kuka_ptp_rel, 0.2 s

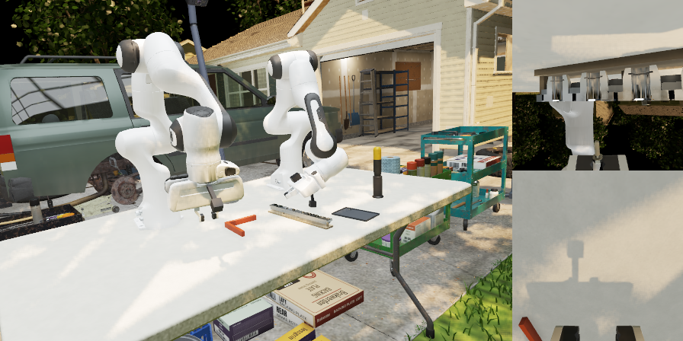R joints -5 13 -3 128 2 47 5, 570 -432 160, -13 4 -99, -26 -97 -1, 24. L joints 39 23 -13 143 85 68 14, 353 57 75, -39 -80 -46, 89 -45 3, 6. Camera 1389 -882 447, -78 60 -19, 62 78 -8

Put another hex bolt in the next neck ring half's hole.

L: PTP_REL {A1 -2.83, A2 1.98, A3 0.77, A4 1.32, A5 6.48, A6 4.81, A7 -2.62}
L: GRIP(3.7)
